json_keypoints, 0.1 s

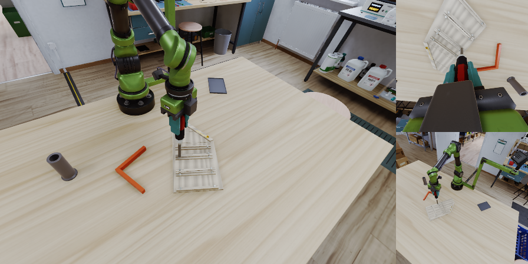R 387 -3 190, -1 0 -100, 34 -94 0, 28. Camera 703 -203 584, -50 44 -74, 59 80 8
{"arm": {"points": [387.7, -3.3, 309.5, 378.8, 19.8, 189.7, 395.1, -25.8, 189.5]}}

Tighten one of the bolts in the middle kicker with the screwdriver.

{"arm": {"points": [386.8, -3.9, 304.5, 382.8, 5.7, 184.6, 389.5, -13.1, 184.5]}}
